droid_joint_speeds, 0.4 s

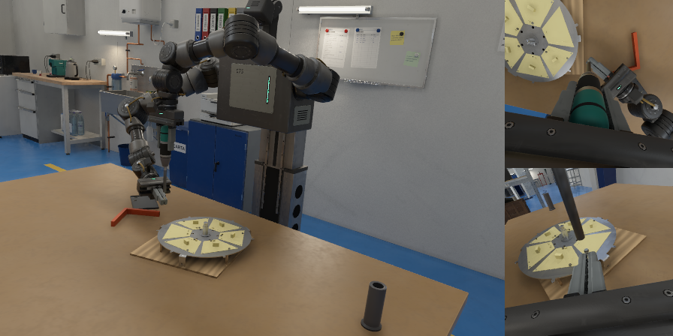R joints 55 39 -111 94 20 11 -124, 500 -62 858, 33 91 -24, 94 -34 0, 2. L joints 112 -10 -112 84 -66 24 9, 501 -53 1052, 1 0 -100, 8 -100 0, 36. Torso joints 790. Base. Camera 1362 953 1353, -77 -58 -26, -61 79 7

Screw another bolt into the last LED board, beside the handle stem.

[0.02, 0.02, 0.00, 0.04, -0.01, -0.02, 0.00, 1.00, -0.01, 0.00, 0.02, 0.00, -0.02, -0.01, 0.10, 1.00, 0.000, 0.000, 0.000, 0.000]
